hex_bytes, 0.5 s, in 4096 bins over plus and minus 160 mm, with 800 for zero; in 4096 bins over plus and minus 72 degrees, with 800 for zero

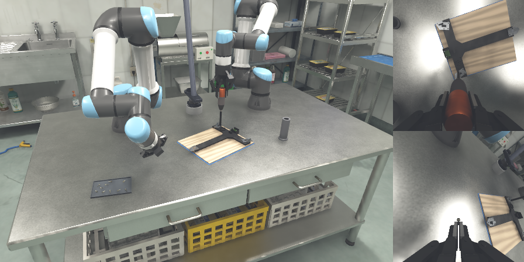R -161 612 970, 11 71 70, 75 -52 41, 2. L 127 493 1310, 0 100 0, -94 0 -35, 35. Camera 700, 0 48 88, 100 0 0

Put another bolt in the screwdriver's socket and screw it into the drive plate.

82D9FC95972A9119C6FFF804805802800800800FF2
